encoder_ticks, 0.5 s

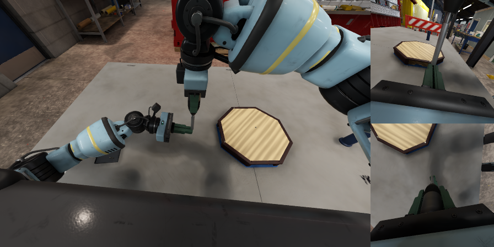R joints 123 12 -78 95 -84 103 -6, 458 3 264, 1 -1 -100, -100 0 -1, 36. L joints 65 39 -58 102 -54 40 -77, 459 12 113, 1 -99 -14, -100 -1 1, 2. Torso joints 392. Base. Head 5 54. Camera 192 6 526, 58 5 -81, 9 -100 0
3451,2180,1163,3124,1092,3219,1978,36,2791,2495,1384,3211,1439,2501,1166,2,392,0,0,2048,2104,2663

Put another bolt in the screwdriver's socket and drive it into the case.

3465,2185,1145,3123,1107,3203,1974,0,2785,2494,1385,3205,1441,2504,1158,17,396,0,0,2048,2104,2663
